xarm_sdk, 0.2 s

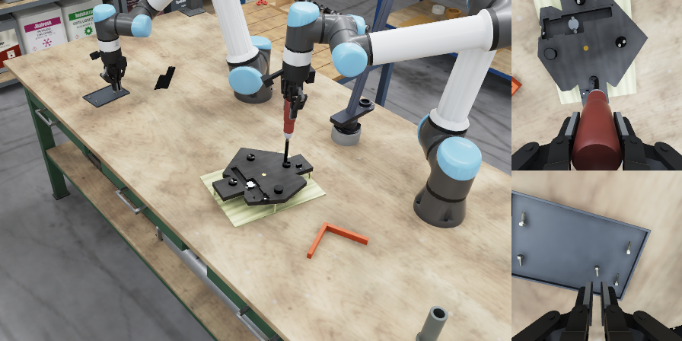R 475 -730 48, -1 2 -100, -93 -36 0, 8. L 320 18 265, 3 -1 -100, -37 -93 0, 36. Camera 1241 849 1063, -53 -55 -64, -74 67 4
right.set_servo_cartesian([474.7, -730.0, 47.8, 179.8, 1.5, -69.1])
right.set_gripper_position(84)
left.set_servo_cartesian([319.8, 17.6, 264.6, 179.8, -1.7, -21.9])
left.set_gripper_position(357)

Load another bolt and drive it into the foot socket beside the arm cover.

right.set_servo_cartesian([475.0, -731.8, 38.2, 179.8, 1.5, -66.8])
right.set_gripper_position(92)
left.set_servo_cartesian([319.8, 17.6, 263.7, 179.8, -1.7, -21.9])
left.set_gripper_position(265)
